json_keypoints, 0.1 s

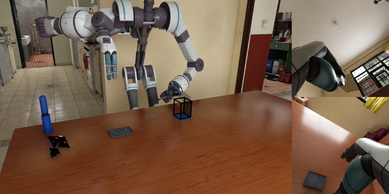R 625 -422 295, 0 0 -100, 99 -16 0, 119, tips 21 -13 152, 30 130 154, 6 130 155. L 405 96 62, 100 1 -5, -5 5 -100, 0, tips 23 -51 153, 26 -66 155, 9 -56 78. Base. Camera 1624 -660 522, -87 36 -33, 38 92 0
{"right": {"points": [625.5, -422.6, 415.2, 556.8, -410.9, 295.3, 693.9, -433.6, 295.0], "thumb": [21.3, -13.5, 151.9], "index": [29.9, 129.6, 153.6], "middle": [5.8, 130.3, 154.5]}, "left": {"points": [285.4, 94.5, 67.5, 404.8, 96.5, 51.8, 405.8, 95.5, 71.8], "thumb": [22.7, -50.5, 153.0], "index": [26.4, -66.0, 155.2], "middle": [9.0, -55.9, 78.4]}, "base": [0.0, 0.0, 0.000]}

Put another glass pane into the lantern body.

{"right": {"points": [625.7, -422.3, 414.4, 556.8, -410.5, 294.6, 693.9, -433.3, 294.2], "thumb": [21.3, -13.4, 152.0], "index": [30.0, 129.5, 153.6], "middle": [5.7, 130.2, 154.5]}, "left": {"points": [295.0, 123.4, 96.8, 410.7, 99.0, 73.7, 412.3, 96.3, 93.5], "thumb": [26.8, -63.5, 148.7], "index": [27.7, -52.8, 150.2], "middle": [9.1, -55.2, 79.1]}}
